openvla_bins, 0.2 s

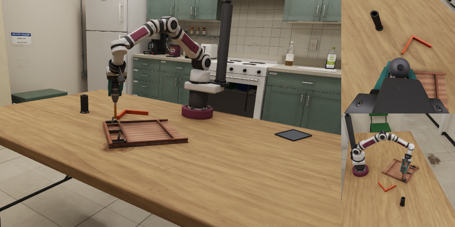R -251 -92 1265, -20 67 71, 95 -4 31, 35. Camera 406, 5 -96 -26

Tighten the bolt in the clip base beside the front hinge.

128 129 127 128 128 128 80
